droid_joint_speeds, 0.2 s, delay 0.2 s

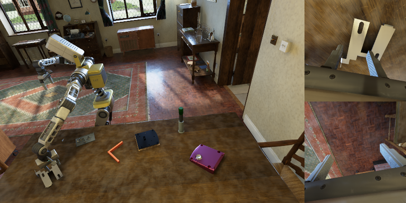R joints 98 15 -78 93 -81 104 -99, 403 -6 321, -1 0 -100, 1 100 0, 110. L joints 78 102 -117 52 -51 66 -112, 153 715 82, 12 -15 -98, 76 65 0, 55. Torso joints 419. Base. Camera -557 1423 987, 2 -82 -57, -99 5 -11

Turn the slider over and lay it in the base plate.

[0.00, 0.00, 0.00, 0.00, 0.00, 0.00, 0.00, 0.00, 0.00, -0.01, -0.01, 0.00, 0.01, -0.01, 0.00, 0.50, 0.000, 0.000, 0.000, 0.00]
